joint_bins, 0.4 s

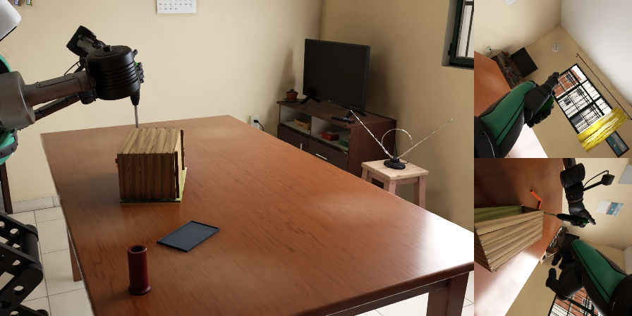R joints 109 6 -82 103 51 -73 -4, 475 174 349, 80 -17 -58, 9 98 -15, 0, tips 18 36 106, 19 58 108, 7 43 74, -10 40 66, -21 39 60. L joints -2 46 21 116 0 -11 140, 563 415 376, 80 -55 22, -53 -83 -15, 0, tips 66 -95 79, 21 -36 81, 5 -28 69, -11 -29 70, -29 -43 75. Torso joints 232. Base. Camera 156 -1243 582, 39 87 -30, 91 -41 0

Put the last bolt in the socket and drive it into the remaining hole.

128 128 128 128 128 128 128 0 128 128 128 128 128 128 128 128 128 128 128 128 128 128 128 133 127 123 126 127 127 127 0 128 128 128 128 128 128 128 128 128 128 128 128 128 128 128 128 128 128 128
